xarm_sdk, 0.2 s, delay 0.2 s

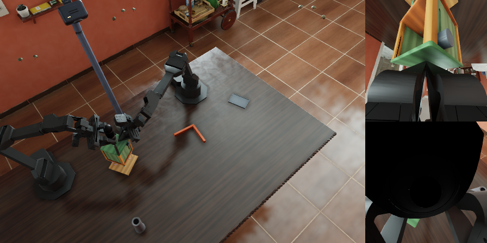R 274 -145 350, 32 57 -76, 88 -48 0, 36. L 212 -108 218, -21 -74 -64, 96 -27 -1, 0. Camera 941 -272 1317, -46 34 -82, 63 77 -3
right.set_servo_cartesian([274.1, -144.7, 350.3, 179.7, -40.8, 61.4])
right.set_gripper_position(459)
left.set_servo_cartesian([211.8, -108.2, 218.2, -179.1, 50.1, 75.3])
left.set_gripper_position(0)

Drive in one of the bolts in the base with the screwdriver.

right.set_servo_cartesian([273.7, -145.8, 349.1, 179.7, -41.2, 61.0])
right.set_gripper_position(404)
left.set_servo_cartesian([212.0, -108.2, 218.4, -179.2, 50.1, 75.3])
